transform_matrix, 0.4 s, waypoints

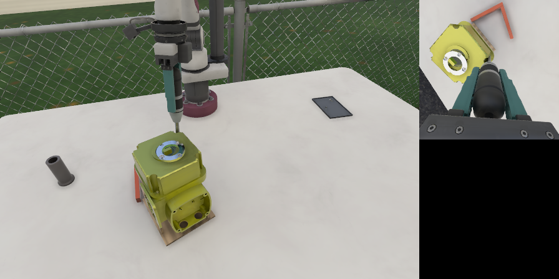R 383 -109 268, 11 -8 -99, -90 42 -13, 35. Camera 866 -125 561, -74 15 -65, 22 97 -4
matrix: -0.431 -0.896 0.107 0.383 -0.902 0.425 -0.077 -0.109 0.024 -0.129 -0.991 0.268; gripper: 0.035

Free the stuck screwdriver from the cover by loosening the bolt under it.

matrix: -0.432 -0.894 0.118 0.383 -0.901 0.424 -0.085 -0.110 0.026 -0.143 -0.989 0.268; gripper: 0.026
